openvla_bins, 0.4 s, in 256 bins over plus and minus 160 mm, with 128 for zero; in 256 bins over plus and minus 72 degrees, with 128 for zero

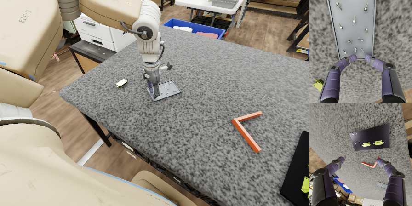R 503 74 130, 18 36 92, -86 51 -3, 80, tips 0 -49 146, 0 48 146. L -6 -45 597, 4 61 79, 41 71 -57, 19, tips 0 19 146, 0 -17 146. Base. Head 33 51. Camera 460, 0 -63 -78

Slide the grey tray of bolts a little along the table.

128 128 128 128 128 128 163 128 128 128 128 128 128 128 129 130 128 128 128 44 128 128 128 128 128 128 128 128 128 128 128
